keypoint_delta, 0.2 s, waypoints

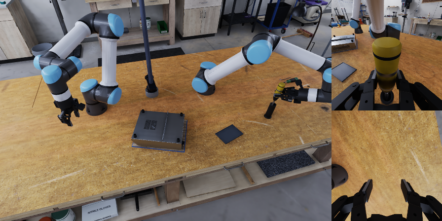R -492 748 736, 0 100 0, -22 0 -98, 62. L 679 797 980, -82 30 49, 52 0 86, 35. Camera 999, -1 69 73, 100 2 0

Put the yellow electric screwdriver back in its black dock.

R499500500503499500503499500 L500526500482502471518502531
